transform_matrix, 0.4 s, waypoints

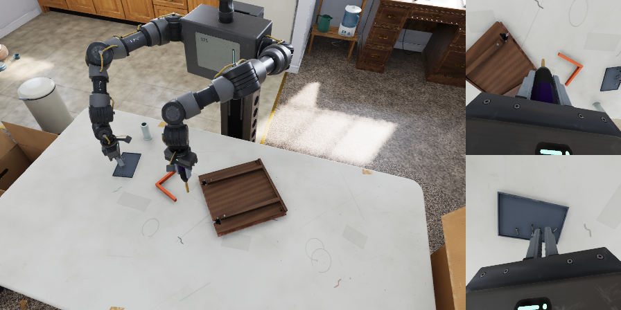R 604 -274 50, -1 14 -99, 69 71 9, 8. L 633 119 241, 0 0 -100, 0 -100 0, 33. Base. Camera 1174 589 1166, -58 -28 -76, -45 89 1
right matrix: -0.719 0.695 -0.011 0.604 0.687 0.713 0.138 -0.274 0.104 0.092 -0.990 0.050; gripper: 0.008
left matrix: 1.000 -0.005 -0.004 0.633 -0.005 -1.000 0.001 0.119 -0.004 -0.001 -1.000 0.241; gripper: 0.033
base: 0.000 0.000 0.000

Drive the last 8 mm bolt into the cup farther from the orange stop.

right matrix: -0.766 0.643 -0.002 0.616 0.643 0.766 0.001 -0.293 0.003 -0.001 -1.000 0.034; gripper: 0.009
left matrix: 1.000 -0.005 0.001 0.661 -0.005 -1.000 0.004 0.198 0.001 -0.004 -1.000 0.224; gripper: 0.000
